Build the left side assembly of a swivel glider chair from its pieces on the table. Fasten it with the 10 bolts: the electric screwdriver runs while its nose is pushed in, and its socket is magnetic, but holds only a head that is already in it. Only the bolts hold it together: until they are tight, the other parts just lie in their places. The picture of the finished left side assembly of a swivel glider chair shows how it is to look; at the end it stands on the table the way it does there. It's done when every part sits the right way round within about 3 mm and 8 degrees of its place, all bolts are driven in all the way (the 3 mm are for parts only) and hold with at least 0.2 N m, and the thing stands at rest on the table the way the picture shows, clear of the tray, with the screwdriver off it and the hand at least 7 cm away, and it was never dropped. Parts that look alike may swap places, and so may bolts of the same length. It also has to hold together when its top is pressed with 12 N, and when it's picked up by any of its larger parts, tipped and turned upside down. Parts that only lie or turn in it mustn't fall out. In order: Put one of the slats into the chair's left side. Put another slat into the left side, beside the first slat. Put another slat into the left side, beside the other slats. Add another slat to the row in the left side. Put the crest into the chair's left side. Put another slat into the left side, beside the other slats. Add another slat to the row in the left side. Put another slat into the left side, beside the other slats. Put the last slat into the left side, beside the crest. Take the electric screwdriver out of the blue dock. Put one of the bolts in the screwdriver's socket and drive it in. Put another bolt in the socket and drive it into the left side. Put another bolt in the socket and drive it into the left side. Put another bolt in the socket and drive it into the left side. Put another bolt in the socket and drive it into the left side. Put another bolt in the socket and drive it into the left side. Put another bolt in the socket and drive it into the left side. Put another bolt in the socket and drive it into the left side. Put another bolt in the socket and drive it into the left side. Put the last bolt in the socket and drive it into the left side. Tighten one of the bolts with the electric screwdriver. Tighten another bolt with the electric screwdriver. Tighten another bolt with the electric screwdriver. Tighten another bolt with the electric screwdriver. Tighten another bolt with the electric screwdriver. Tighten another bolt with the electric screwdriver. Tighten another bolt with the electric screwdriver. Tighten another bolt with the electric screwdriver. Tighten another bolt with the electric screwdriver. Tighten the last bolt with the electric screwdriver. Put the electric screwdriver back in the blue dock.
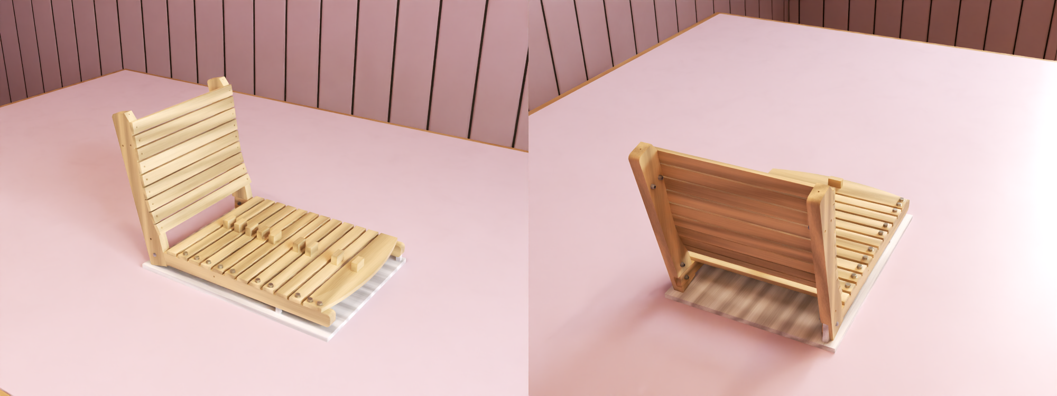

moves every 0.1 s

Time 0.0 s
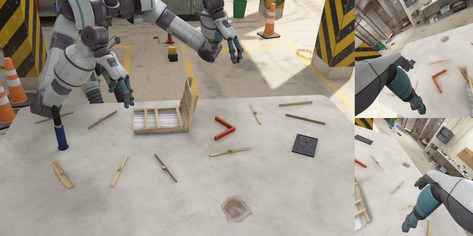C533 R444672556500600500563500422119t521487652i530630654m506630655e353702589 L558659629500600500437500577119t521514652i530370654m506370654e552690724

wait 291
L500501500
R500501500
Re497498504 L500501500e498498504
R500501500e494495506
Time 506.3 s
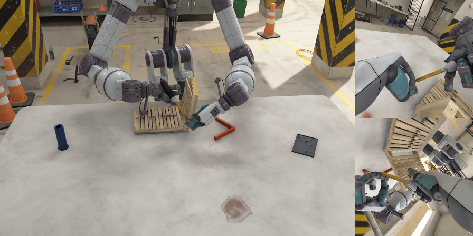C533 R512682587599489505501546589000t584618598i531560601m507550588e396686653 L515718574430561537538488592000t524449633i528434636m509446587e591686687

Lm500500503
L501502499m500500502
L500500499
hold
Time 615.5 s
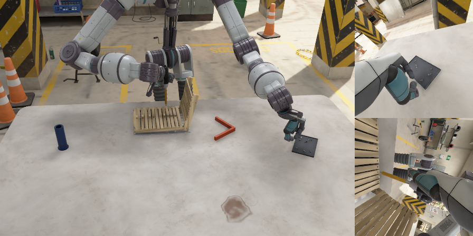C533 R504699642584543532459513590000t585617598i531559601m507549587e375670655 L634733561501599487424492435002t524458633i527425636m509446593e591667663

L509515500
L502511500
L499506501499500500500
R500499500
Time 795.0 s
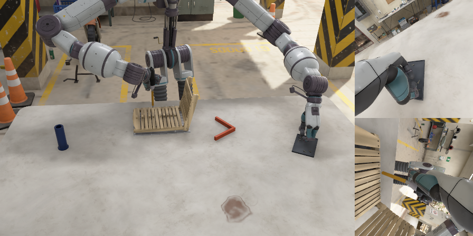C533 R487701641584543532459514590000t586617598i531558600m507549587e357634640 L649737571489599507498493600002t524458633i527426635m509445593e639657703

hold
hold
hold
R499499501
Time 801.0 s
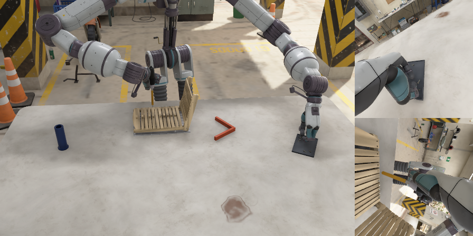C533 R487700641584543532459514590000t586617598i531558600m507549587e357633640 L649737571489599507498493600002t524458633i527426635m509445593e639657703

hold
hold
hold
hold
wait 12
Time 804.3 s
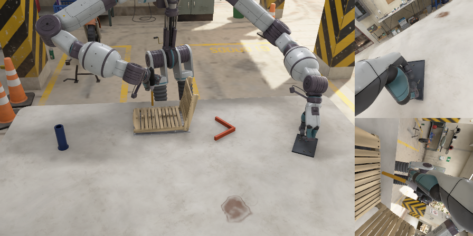C533 R487701641584543532459514590000t586617598i531558600m507549587e357633640 L649737571489599507498493600002t524458633i527426635m509445593e639657703

R500499499
R501499499
R501499500
hold
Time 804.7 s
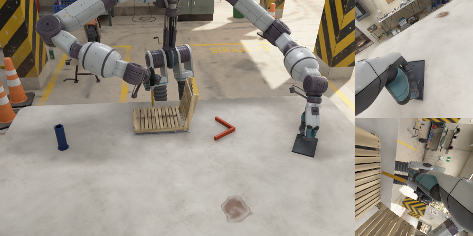C533 R487701640584543532459514590000t586617598i531558600m507549587e357633640 L649737571489599507498493600002t524458633i527426635m509445593e639657703

hold
R499499500
R499500500
R499501499
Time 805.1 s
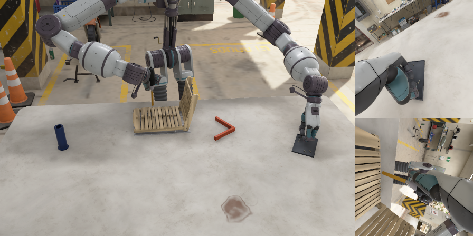C533 R487701640584543532459514590000t586617598i531558600m507549587e357633640 L649737571489599507498493600002t524458633i527426635m509445593e639657703

hold
R500500500
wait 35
R500498500
R500496500
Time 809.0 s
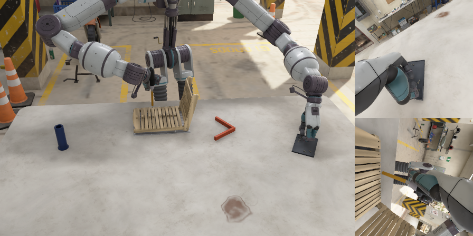C533 R487701640584543532459514590000t586617598i531558600m507549587e357633640 L649737571489599507498493600002t524458633i527426635m509445593e639657703

R500496500
R500497501
R500498501
hold
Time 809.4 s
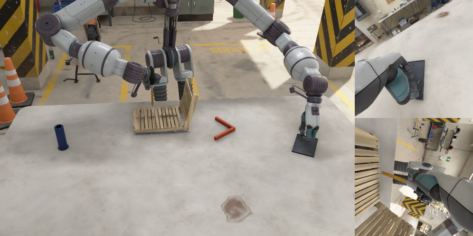C533 R487700641584543532459514590000t586617598i531558600m507549587e357632640 L649737571489599507498493600002t524458633i527426635m509445593e639657703

hold
hold
hold
hold
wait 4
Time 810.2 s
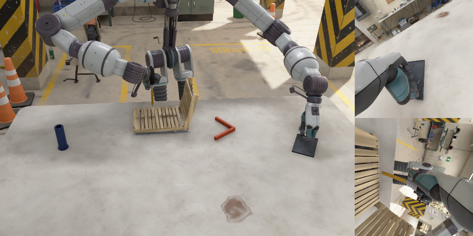C533 R487700641584543532459514590000t586617598i531558600m507549587e357632640 L649737571489599507498493600002t524458633i527426635m509445593e639657703

hold
hold
hold
hold
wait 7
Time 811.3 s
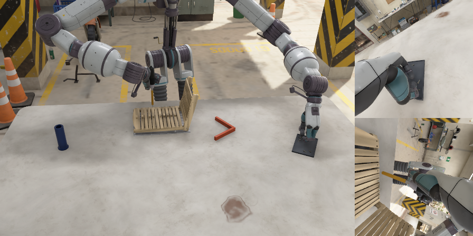C533 R487700641584543532459514590000t586617598i531558600m507549587e357632640 L649737571489599507498493600002t524458633i527426635m509445593e639657703

hold
hold
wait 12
R499501500
R499502500
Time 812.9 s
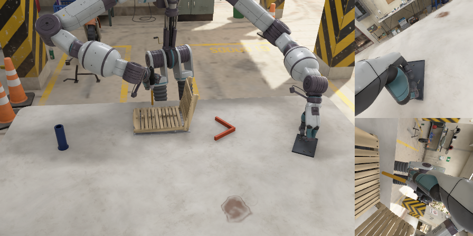C533 R487700641584543532459514590000t586617598i531558600m507549587e357632640 L649737571489599507498493600002t524458633i527426635m509445593e639657703

R499502500
R500501500
R500501500
R501501500
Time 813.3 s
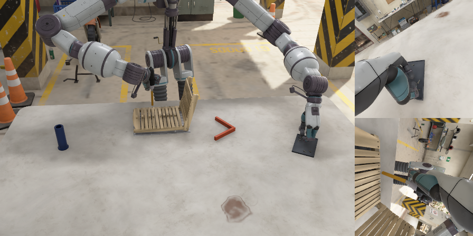C533 R487701641584543532459514590000t586617598i531558600m507549587e357633640 L649737571489599507498493600002t524458633i527426635m509445593e639657703

R501500499
hold
hold
R500499501
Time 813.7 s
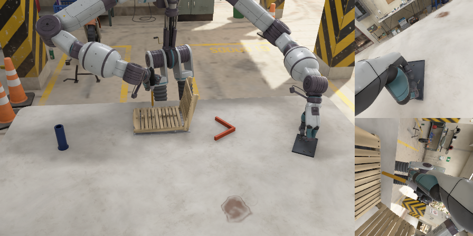C533 R487701640584543532459514590000t586617598i531558600m507549587e357633640 L649737571489599507498493600002t524458633i527426635m509445593e639657703

hold
R499500500
hold
R499500499
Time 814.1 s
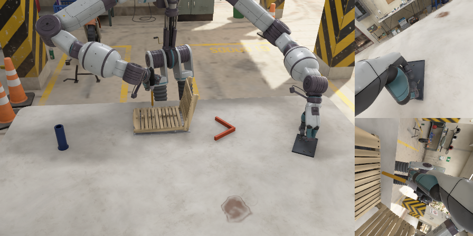C533 R487701640584543532459514590000t586617598i531558600m507549587e357633640 L649737571489599507498493600002t524458633i527426635m509445593e639657703

R500500499
hold
R501500501
hold
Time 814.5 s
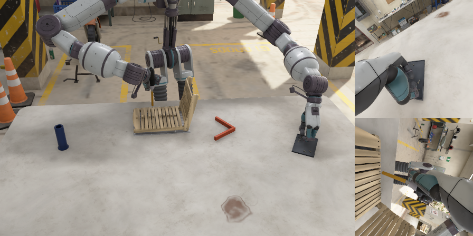C533 R487701640584543532459514590000t586617598i531558600m507549587e357633640 L649737571489599507498493600002t524458633i527426635m509445593e639657703

R499500501
hold
R500501500
hold
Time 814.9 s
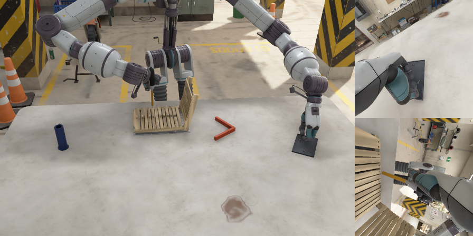C533 R487701641584544532459514590000t586617598i531558600m507549587e357633640 L649737571489599507498493600002t524458633i527426635m509445593e639657703

hold
hold
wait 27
R500500500
R500498500
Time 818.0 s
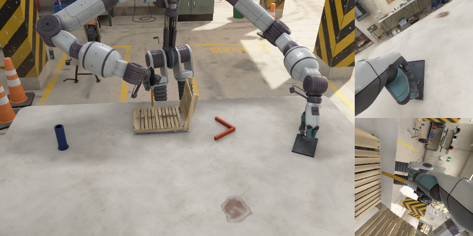C533 R487701641584544532459514590000t586617598i531558600m507549587e357633640 L649737571489599507498493600002t524458633i527426635m509445593e639657703

R500497500
R500497500
hold
hold
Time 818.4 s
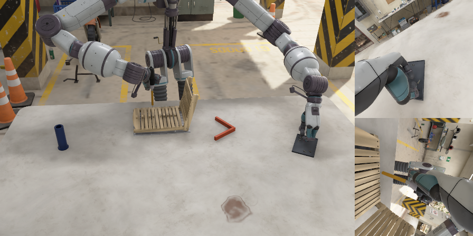C533 R487700641584543532459514590000t586617598i531558600m507549587e357633640 L649737571490599507498493600002t524458633i527426635m509445593e639657703

hold
R500499500
hold
hold
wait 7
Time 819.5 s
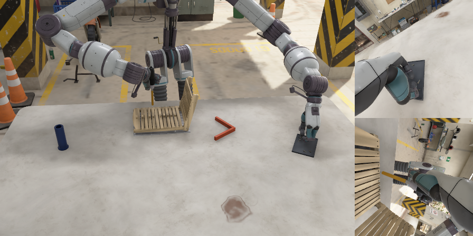C533 R487700641584543532459514590000t586617598i531558600m507549587e357633640 L649737571489599507498493600002t524458633i527426635m509445593e639657703

hold
hold
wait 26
R500500500
R501501500
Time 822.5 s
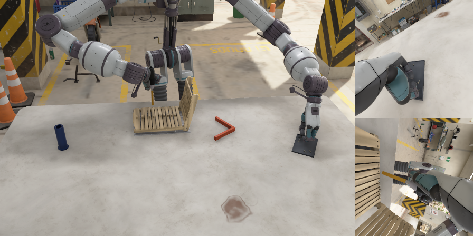C533 R487700641584543532459514590000t586617598i531558600m507549587e357633640 L649737571489599507498493600002t524458633i527426635m509445593e639657703

hold
R500501499
hold
R500500500
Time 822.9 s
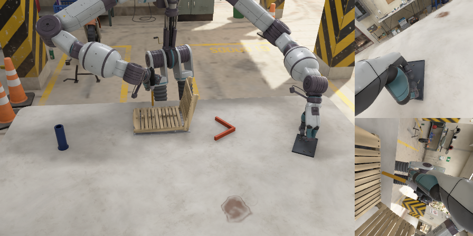C533 R487701640584543532459514590000t586617598i531558600m507549587e358634640 L649737571489599507498493600002t524458633i527426635m509445593e639657703

R500500501
hold
hold
R500499499
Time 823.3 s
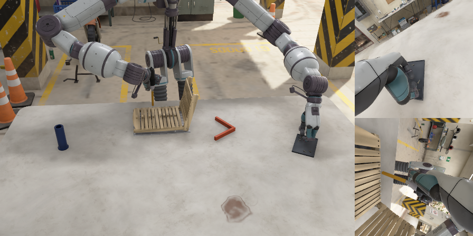C533 R487701641584543532459514590000t586617598i531558600m507549587e358634640 L649737571489599507498493600002t524458633i527426635m509445593e639657703

hold
R500500500
R499500501
R499500500
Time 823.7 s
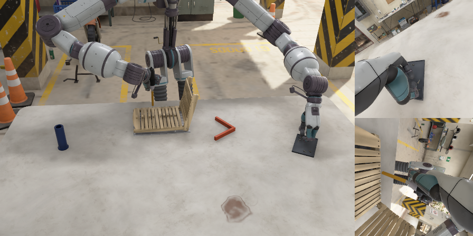C533 R487701641584543532459514590000t586617598i531558600m507549587e358634640 L649737571489599507498493600002t524458633i527426635m509445593e639657703

hold
R500500499
R501500499
R501500500
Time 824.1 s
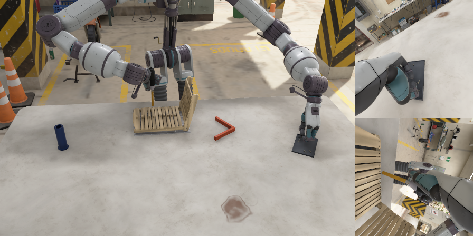C533 R487701640584543532459513590000t586617598i531558600m507549587e358634640 L649737571489599507498493600002t524458633i527426635m509445593e639657703

R500500501
R499500501
hold
hold
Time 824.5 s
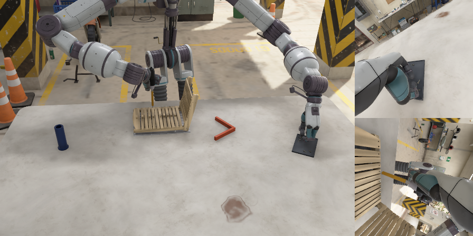C533 R487701641584544532459514590000t586617598i531558600m507549587e358634640 L649737571489599507498493600002t524458633i527426635m509445593e639657703

R500501500
hold
hold
hold
hold
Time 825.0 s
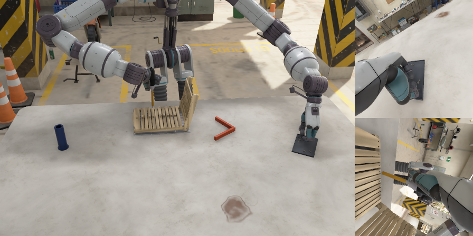C533 R487701641584544532458514590000t586617598i531558600m507549587e358634640 L649737571489599507498493600002t524458633i527426635m509445593e639657703

hold
hold
hold
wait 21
R499499500
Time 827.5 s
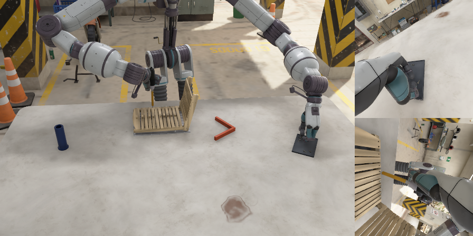C533 R487701641584544532459514590000t586617598i531558600m507549587e358634640 L649737571489599507498493600002t524458633i527426635m509445593e639657703

R498498499
R499497499
R500497500
hold
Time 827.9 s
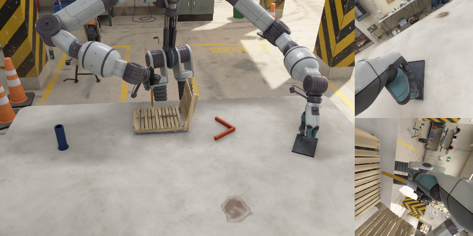C533 R487700640584543532459514590000t586617598i531558600m507549587e357633640 L649737571490599507498493600002t524458633i527426635m509445593e639657703

R500499500
hold
hold
R500499500
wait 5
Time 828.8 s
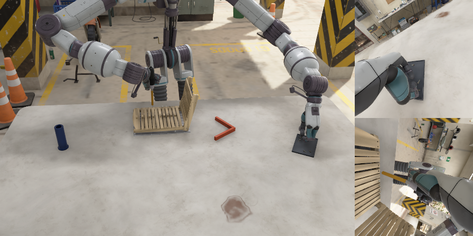C533 R487700640584543532459514590000t586617598i531558600m507549587e357633640 L649737571489599507498493600002t524458633i527426635m509445593e639657703

hold
hold
hold
hold
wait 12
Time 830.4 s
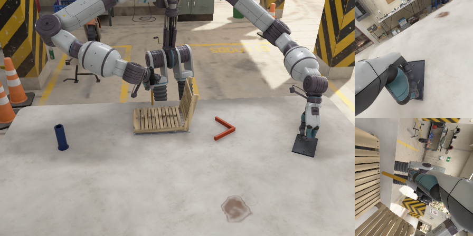C533 R487700640584543532459514590000t586617598i531558600m507549587e357633640 L649737571489599507498493600002t524458633i527426635m509445593e639657703

hold
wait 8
R500496500
R500492500
R499489500
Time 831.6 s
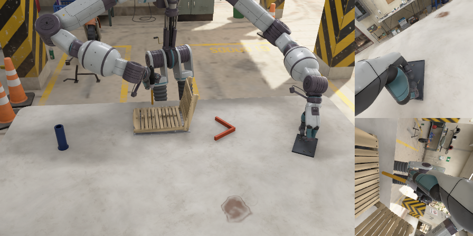C533 R487699640584543532459514590000t586617598i531558600m507549587e357632640 L649737571489599507498493600002t524458633i527426635m509445593e639657703

R499488500
R500488499
R500488499
R500492500
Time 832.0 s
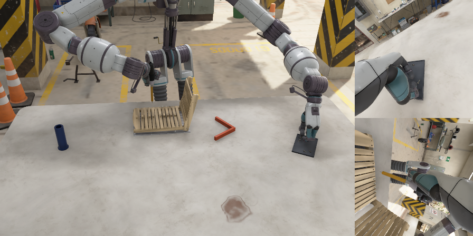C533 R486694640584543532459514590000t586617598i531558600m507549587e356629639 L649737571489599507498493600002t524458633i527426635m509445593e639657703

R500496500
hold
hold
hold
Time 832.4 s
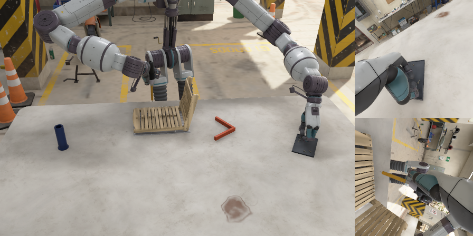C533 R486693640584543532459514590000t586617598i531558600m507549587e356628639 L649737571489599507498493600002t524458633i527426635m509445593e639657703

hold
hold
hold
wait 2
R500500500
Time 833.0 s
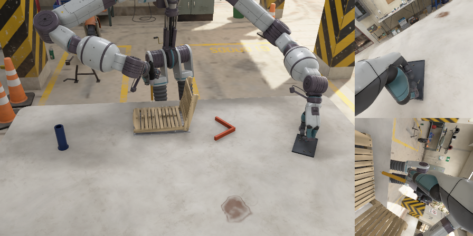C533 R487693640584543532459514590000t586617598i531558600m507549587e356628639 L649737571489599507498493600002t524458633i527426635m509445593e639657703

R500503500
R500505501
R500506501
R500505500
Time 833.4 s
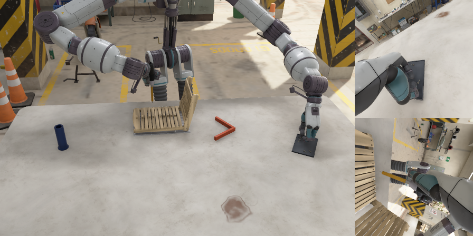C533 R487695640584543532459514590000t586617598i531558600m507549587e356630639 L649737571489599507498493600002t524458633i527426635m509445593e639657703

R500505500
R500506500
R500506500
R500505500
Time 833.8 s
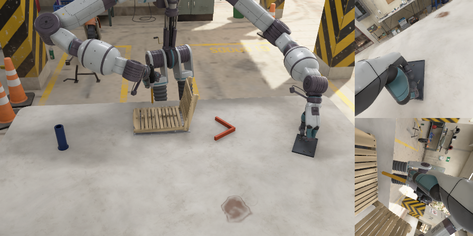C533 R487697640584543532459514590000t586617598i531558600m507549587e357631639 L649737571489599507498493600002t524458633i527426635m509445593e639657703

R500505500
R500506500
R499506500
R499505500
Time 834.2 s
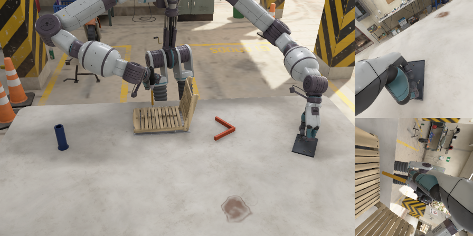C533 R487700640584543532459514590000t586617598i531558600m507549587e357633640 L649737571489599507498493600002t524458633i527426635m509445593e639657703

R500503500
R500502500
R500500500
hold
R501500500
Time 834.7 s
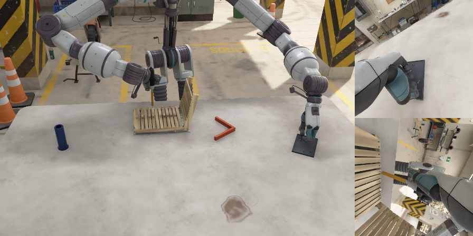C533 R487701640584543532459514590000t586617598i531558600m507549587e357633640 L649737571489599507498493600002t524458633i527426635m509445593e639657703

hold
hold
hold
R500499500
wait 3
R500500499
